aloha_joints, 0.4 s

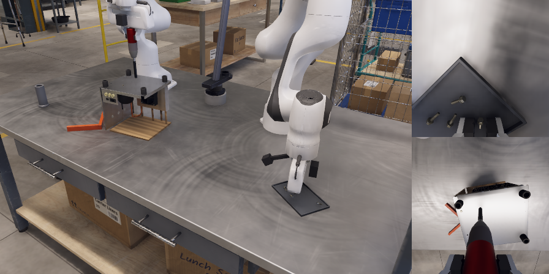R joints 62 -34 -22 146 -13 67 49, 356 -129 1111, -1 -1 -100, 0 100 -1, 34. L joints -46 23 9 150 -26 8 94, 411 572 776, 0 0 -100, -97 -26 0, 12. Camera 1266 853 1408, -71 -51 -48, -58 81 0
[-0.799, 0.398, 0.161, 2.621, -0.456, 0.142, 1.641, 0.15, 1.088, -0.586, -0.381, 2.546, -0.222, 1.170, 0.857, 0.43]

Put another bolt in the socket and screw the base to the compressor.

[-0.808, 0.397, 0.164, 2.618, -0.452, 0.147, 1.631, 0.14, 1.088, -0.588, -0.380, 2.547, -0.223, 1.168, 0.858, 0.00]
